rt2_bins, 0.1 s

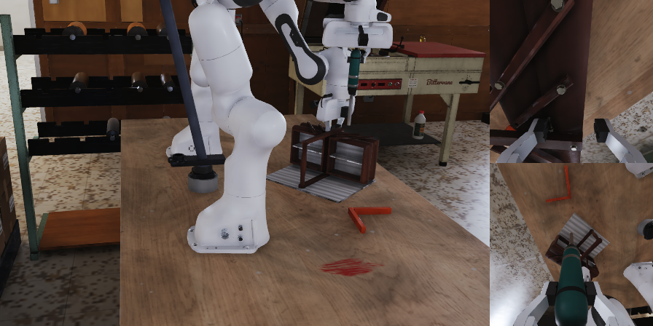R 434 -150 451, 0 0 -100, -97 26 0, 30. L 489 90 168, -5 -4 -100, 80 60 -6, 54. Camera -231 -1581 674, 22 91 -34, 98 -22 3

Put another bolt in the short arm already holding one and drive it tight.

0 128 128 128 128 128 128 254 128 128 128 129 128 128 82
